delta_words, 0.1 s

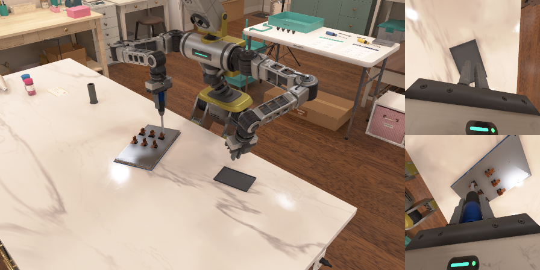R -186 727 1369, 2 100 -2, -71 0 -71, 31. L 127 810 1096, -16 94 31, 89 0 47, 11. Base. Camera 1683, 0 54 84, 100 0 0

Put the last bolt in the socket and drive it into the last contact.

R down 4 near 1 close 31 L right 0 tipaway 0 B500500500
